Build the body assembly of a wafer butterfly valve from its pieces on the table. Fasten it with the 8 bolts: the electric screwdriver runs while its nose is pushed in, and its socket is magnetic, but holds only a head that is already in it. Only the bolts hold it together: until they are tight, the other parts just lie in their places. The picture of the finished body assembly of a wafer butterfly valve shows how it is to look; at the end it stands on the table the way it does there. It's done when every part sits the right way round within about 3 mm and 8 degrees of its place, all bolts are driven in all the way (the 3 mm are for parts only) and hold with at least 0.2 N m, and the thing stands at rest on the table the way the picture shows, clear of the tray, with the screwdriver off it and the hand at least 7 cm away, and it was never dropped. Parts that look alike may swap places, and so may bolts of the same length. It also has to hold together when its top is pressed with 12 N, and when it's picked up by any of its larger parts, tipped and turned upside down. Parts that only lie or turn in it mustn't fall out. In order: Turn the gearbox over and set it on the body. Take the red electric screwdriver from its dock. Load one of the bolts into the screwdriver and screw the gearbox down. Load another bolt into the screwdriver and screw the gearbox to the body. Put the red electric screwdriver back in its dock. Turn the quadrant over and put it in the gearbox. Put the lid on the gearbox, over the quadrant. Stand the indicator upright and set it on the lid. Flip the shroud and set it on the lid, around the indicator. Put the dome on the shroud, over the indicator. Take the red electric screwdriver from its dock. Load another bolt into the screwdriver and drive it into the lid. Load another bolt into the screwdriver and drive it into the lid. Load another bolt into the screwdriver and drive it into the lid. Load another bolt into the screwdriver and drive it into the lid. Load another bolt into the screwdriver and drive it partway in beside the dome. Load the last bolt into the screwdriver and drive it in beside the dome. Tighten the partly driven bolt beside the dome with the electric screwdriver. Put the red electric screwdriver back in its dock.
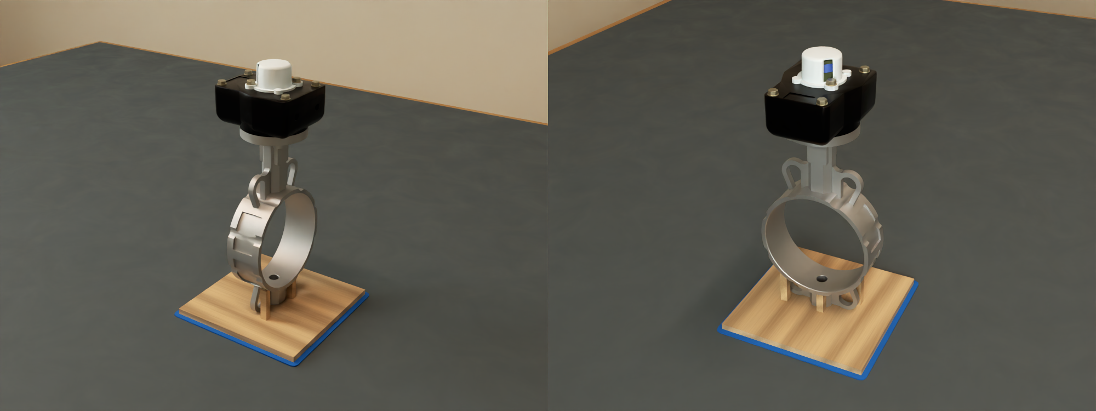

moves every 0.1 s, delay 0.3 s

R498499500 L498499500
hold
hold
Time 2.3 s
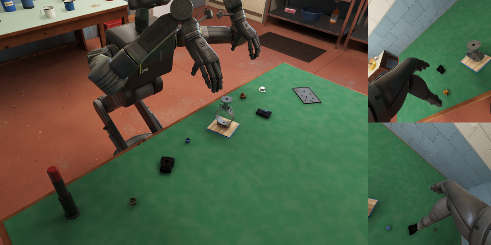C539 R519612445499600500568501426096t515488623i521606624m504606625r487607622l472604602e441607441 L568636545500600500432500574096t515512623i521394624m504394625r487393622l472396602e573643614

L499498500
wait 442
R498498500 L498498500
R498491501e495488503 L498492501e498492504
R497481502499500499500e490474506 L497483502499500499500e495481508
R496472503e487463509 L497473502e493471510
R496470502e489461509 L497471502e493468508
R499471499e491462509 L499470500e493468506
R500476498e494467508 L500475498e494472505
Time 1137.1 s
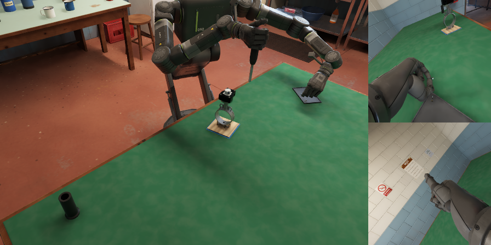C539 R585592494595494471470490405000t566595580i522538568m505535563r489534563l471546573e479639533 L649692538465594504550515585000t518460606i519446607m506456568r490458561l479460555e657637628

R506497505e507496500 L463491476499495513500i500502499
R503497504 L464490476499496514500
R502497503 L465489478500496514500e491508484
L467488480501495515500
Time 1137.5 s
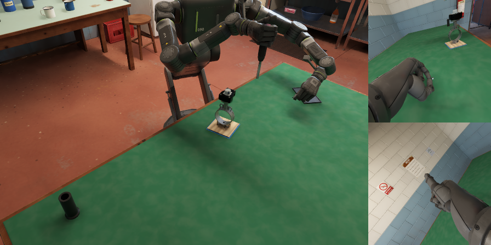C539 R592591498595495471470490405000t566595580i522538568m505535563r489534563l471546573e488639533 L636690528451587500543523587000t518459606i519446607m506456568r490458561l479460555e653642621

L467488481501495515500
R498498501 L467488482501495516500
L468488483502496516500
L470487484502496517500
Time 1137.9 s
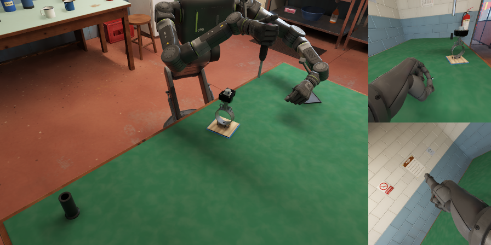C539 R594591499595495471470490405000t566595580i522538568m505535563r489534563l471546573e490638533 L622685518435576497532531590000t518460606i519446607m506456568r490458561l479460555e650645615

L472487485502495518500
L474487487503495518500e484518493
L475487488504495518500e481521493
L477487489504496519500
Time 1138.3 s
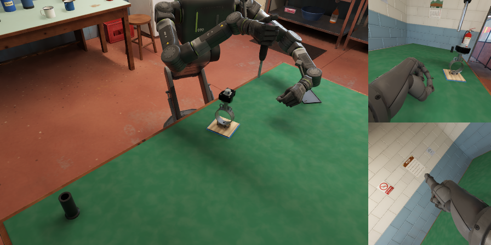C539 R594591499595494471470490405000t566595580i522538568m505535563r489534563l471546573e489638533 L607679510418557494517535592000t518460606i519446607m506456568r490458561l479460555e645651610

L479489489504496520500e478522494
L481489490505496520500
L482491491506496520500e477522496
L484490492506496520500
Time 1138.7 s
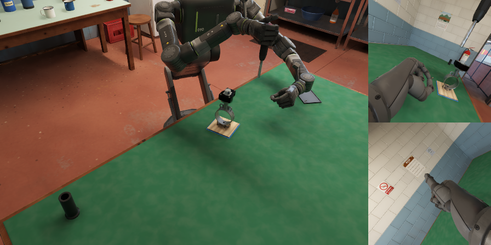C539 R594591499595494471470490405000t566595580i522538568m505535563r489534563l471546573e489638533 L597674504406533491502532595000t518460606i519446607m506456568r490458561l479460555e638658608

L486493493506496521500e473522498
L488493494506496521500
L490496495506497520500e473519499
L493497495505497518500
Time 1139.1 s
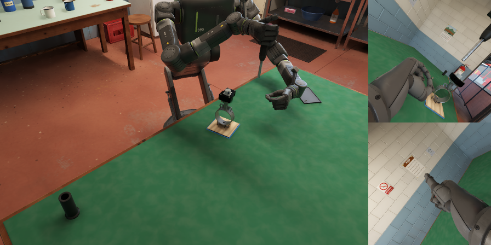C539 R594591499595495471470490405000t566595580i522538568m505535563r489534563l471546573e490638533 L591670500401510487490524596000t518460606i519446607m506456568r490458561l479460555e629667606

L494499497505498516500
L496499498505498513500
L497499499504499511500e485508500
L498500499502499508500
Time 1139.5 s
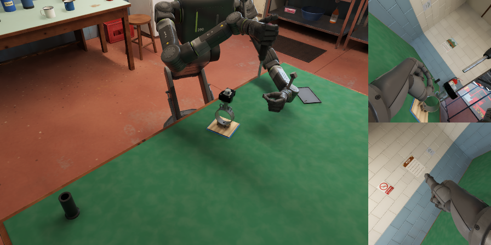C539 R594591499595494471470490405000t566595580i522538568m505535563r489534563l471546573e490638533 L588667497404481482480511597000t518460606i519446607m506456568r490458561l479460555e619674606

L497500500501499505500
hold
hold
hold
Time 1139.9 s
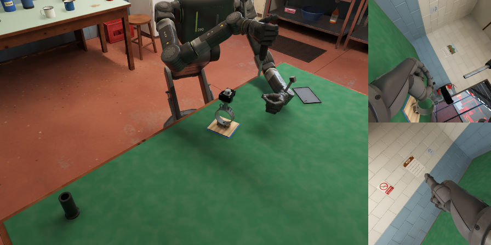C539 R594591499595494471470490405000t566595580i522538568m505535563r489534563l471546573e490638533 L587667497407469480477504597000t518460606i519446607m506456568r490458561l479460555e614677606

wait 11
Lt500498499
hold
hold
hold
hold
hold
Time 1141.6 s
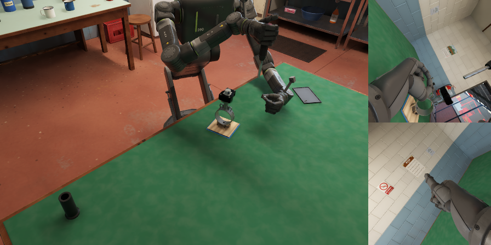C539 R594591499595494471470490405000t566595580i522538568m505535563r489534563l471546573e490638533 L587667496408467479477503597000t518459606i519446607m506456568r490458561l479460555e613678606

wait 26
Lt501498499
Li500501500
hold
hold
Lt500498499
hold
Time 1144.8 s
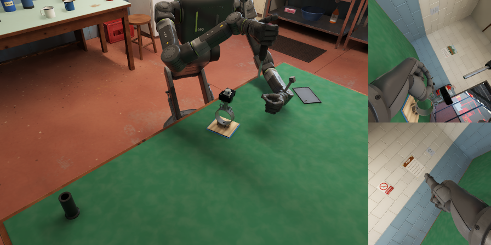C539 R594591499595494471470490405000t566595580i522538568m505535563r489534563l471546573e490638533 L587667496408467479477503597000t518459606i519446607m506456568r490458561l479460555e613678606

Li500502499
hold
hold
hold
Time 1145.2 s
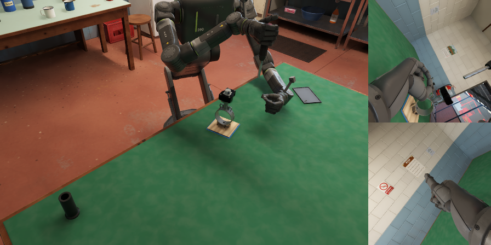C539 R594591499595494471470490405000t566595580i522538568m505535563r489534563l471546573e490638533 L587667496408467479477503597000t518459606i519446608m506456568r490458561l479460555e613678606

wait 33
R502501500499501501500
R507505497499504501500
R514510493500507502500
R518514491500511502500
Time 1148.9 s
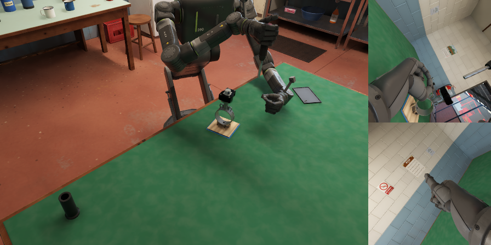C539 R594591499595494470470490405000t566595580i522538568m505535563r489534563l471546573e490638533 L587667496408467479477503597000t518459606i519446608m506456568r490458561l479460555e613678606

R520518490500513503500e529500508
R519521490500514503500
R514522492500512502500
R508525495500507502500
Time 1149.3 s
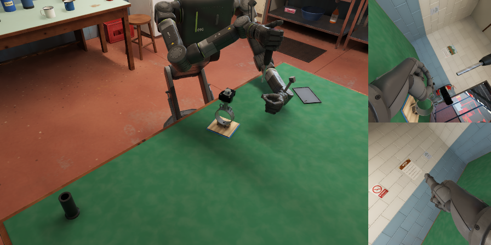C539 R600596495592496460460489409000t566595580i522538568m505535563r489534563l471546573e496639535 L587667496408467479476503597000t518459606i519446608m506456568r490458561l479460555e613678606

R502522498500504501500e503508505
R499515499
R498508501
R499505501
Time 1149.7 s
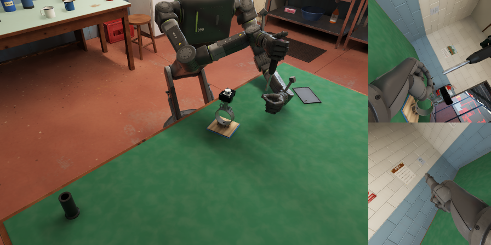C539 R605606491585498448448487415000t566595580i522538568m505535563r489534563l471546573e506641539 L587667497408467479477503597000t518459606i519446608m506456568r490458561l479460555e613678607

R499503501
hold
hold
hold
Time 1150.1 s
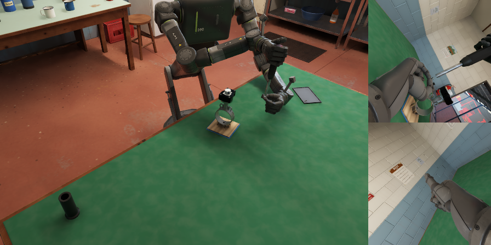C539 R605610491585498447447487416000t566595580i522538568m505535563r489534563l471546573e506643540 L587667496408467479477503597000t518459606i519446608m506456568r490458561l479460555e613678607

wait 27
Lt499499499
hold
hold
hold
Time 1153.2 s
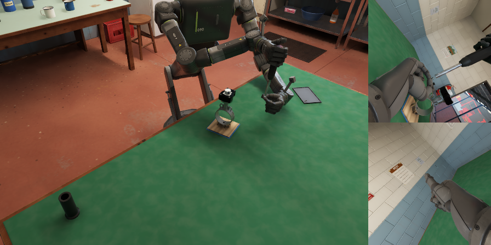C539 R605611491585498447447487416000t566595580i522538568m505535563r489534563l471546573e505643540 L587667496408467479477503597000t518459606i519446608m506456568r490458561l479460555e613678607

hold
Lt501498500
hold
R498499501
